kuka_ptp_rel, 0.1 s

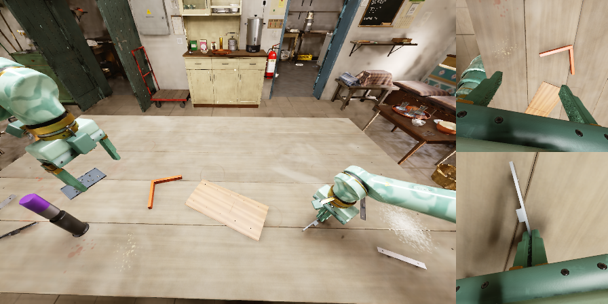R joints 77 65 -97 108 -131 80 -96, 420 -333 788, 0 1 -100, 86 52 0, 3. L joints 103 74 -82 117 -122 120 -100, 414 343 1035, 0 -7 -100, 97 -23 2, 95. Torso joints 297. Base. Camera 165 2 1338, 73 2 -68, 3 -100 0

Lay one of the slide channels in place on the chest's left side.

R: PTP_REL {A1 0.30, A2 0.05, A3 1.67, A4 1.49, A5 1.51, A6 1.31, A7 4.61}
R: GRIP(0.0)
L: PTP_REL {A1 -2.28, A2 -1.55, A3 1.88, A4 0.55, A5 2.99, A6 -3.84, A7 4.78}
L: GRIP(84.0)
